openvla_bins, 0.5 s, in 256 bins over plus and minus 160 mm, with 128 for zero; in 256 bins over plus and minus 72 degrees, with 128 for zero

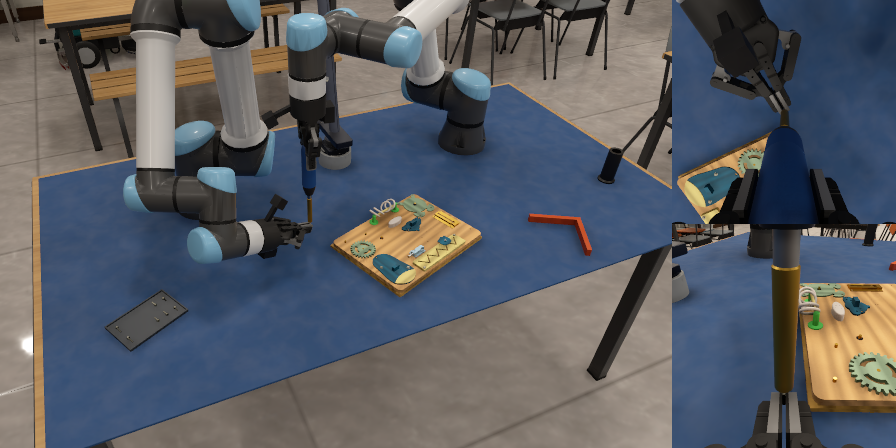R -80 11 1329, 68 -12 72, 69 46 -57, 2. L -59 -150 1220, -1 78 63, -28 -61 75, 32. Camera 925, 1 -78 -63

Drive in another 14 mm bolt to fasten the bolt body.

128 128 128 128 128 128 0 126 127 128 127 156 150 0
